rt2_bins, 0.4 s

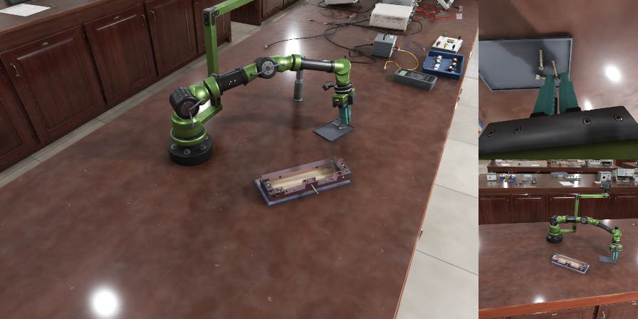R 443 460 794, 25 -4 -97, 18 98 0, 11. Camera 727 -774 1572, -42 65 -63, 85 53 -2

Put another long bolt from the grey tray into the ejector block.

0 91 116 156 128 128 128 255
